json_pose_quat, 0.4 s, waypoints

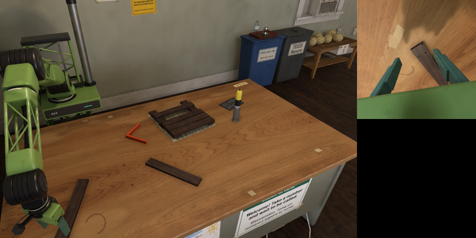R 1050 -93 78, -8 7 -99, -68 -74 0, 79. Base. Camera 1696 81 876, -75 35 -56, 43 90 -1
{"arm": {"position": [1.050, -0.093, 0.078], "rotation": [0.019, -0.931, 0.362, 0.049], "gripper": 0.079}, "base": [0.000, 0.000, 0.000]}

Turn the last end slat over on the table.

{"arm": {"position": [1.048, -0.093, 0.073], "rotation": [0.001, -0.829, 0.559, 0.003]}}
